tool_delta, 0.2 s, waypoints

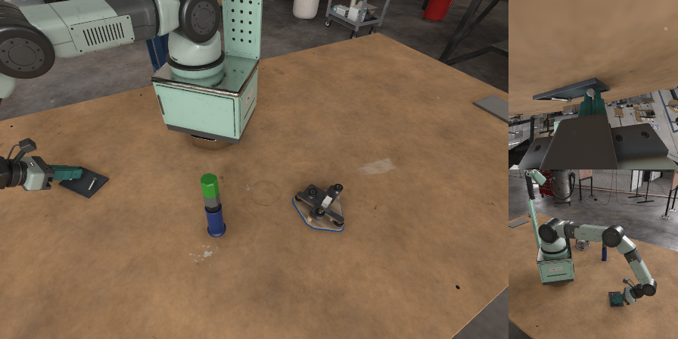R -507 582 497, 50 64 59, -76 -1 65, 5. Camera 605, 2 75 67, 100 -3 0

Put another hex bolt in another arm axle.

R499499499500500500496
